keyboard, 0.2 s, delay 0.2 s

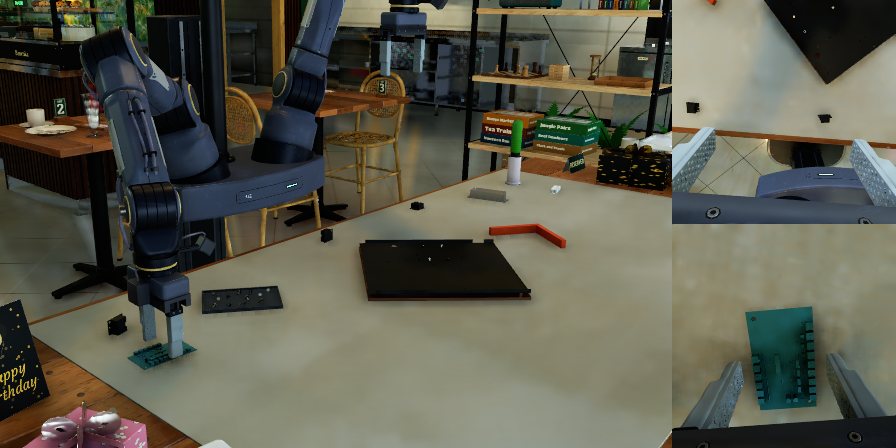R -275 522 1026, 0 100 1, 70 1 -71, 68. L 148 145 1617, -1 100 0, -67 -1 -74, 110. Base. Camera 546, 0 30 95, 100 -1 0

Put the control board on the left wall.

R> f2 w1
